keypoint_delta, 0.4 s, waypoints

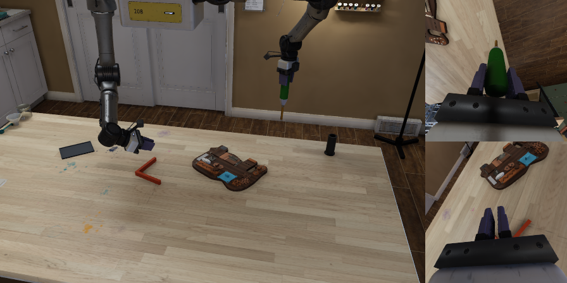R -261 865 1343, 80 49 35, 31 15 -94, 10. L 326 706 1626, -1 100 1, 64 0 77, 37. Base. Camera 1780, 0 53 85, 100 0 0

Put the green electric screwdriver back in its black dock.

R503500500500500499500500499 L503498500476499471523499528 B499595500
